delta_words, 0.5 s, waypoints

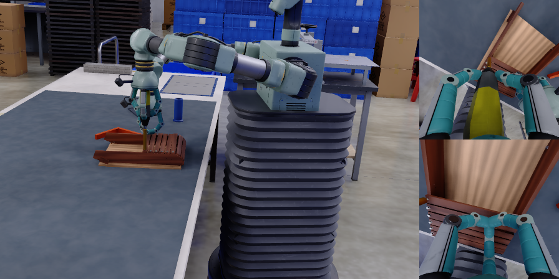R -199 577 1681, 0 99 -10, 25 10 96, 0, tips 0 -6 132, 5 2 132, -6 4 132. L -196 462 1554, 1 100 -3, -87 3 49, 27, tips 0 20 144, 19 -12 145, -18 -11 144. Base. Camera 652, 2 33 94, 100 -5 0

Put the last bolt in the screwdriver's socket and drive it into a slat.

R right 0t500507495i490495493m510494492 L down 12 near 1 tipaway 0 close 15t502480490i466519475m528510483 B500500500
